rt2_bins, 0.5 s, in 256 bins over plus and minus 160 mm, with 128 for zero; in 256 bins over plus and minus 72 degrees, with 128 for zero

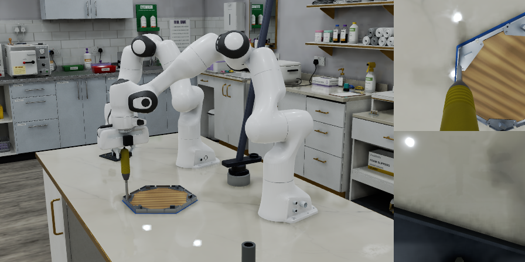R 343 -684 16, 0 0 -100, -62 79 0, 2. L 511 -18 204, 0 1 -100, -100 -7 0, 34. Camera 1062 1658 707, -45 -86 -23, -89 46 -2

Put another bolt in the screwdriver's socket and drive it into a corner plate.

0 128 128 137 128 128 128 254 128 128 128 128 128 128 169
